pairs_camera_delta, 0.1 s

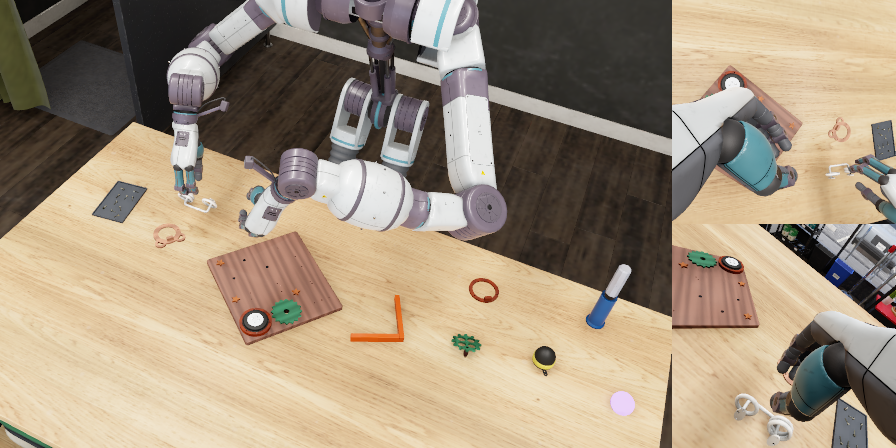R -386 -115 1828, 2 65 76, -21 75 -63, 30, tips 21 33 154, 30 83 155, 6 83 155. L -206 -43 1594, -36 -21 91, 24 -96 -12, 24, tips 21 -36 153, 30 -80 155, 6 -80 155. Base. Camera 2149, 5 -69 -72

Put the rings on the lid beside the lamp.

R: position x=+12 y=+15 z=+22 rotation rx=+6.7 ry=+3.5 rz=+4.7 grip=-1 thumb thumb_x=+0 thumb_y=+0 thumb_z=+0 index index_x=+1 index_y=-1 index_z=+0 middle middle_x=+0 middle_y=+0 middle_z=+0 | L: position x=+0 y=+0 z=+0 grip=+1 thumb thumb_x=+0 thumb_y=+0 thumb_z=+0 index index_x=+0 index_y=+0 index_z=+0 middle middle_x=+0 middle_y=+0 middle_z=+0 | base forward=+0 left=+0 turn_left=+0.0
